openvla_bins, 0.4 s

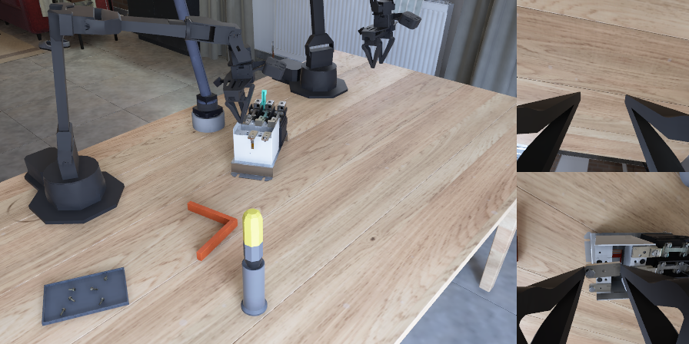R -37 -140 1153, 10 81 57, 18 -58 79, 39. L 349 -321 1370, 9 89 45, 61 -40 68, 52. Camera 664, -1 -84 -54

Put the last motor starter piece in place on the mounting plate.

118 140 136 127 138 139 113 128 128 128 128 128 128 202
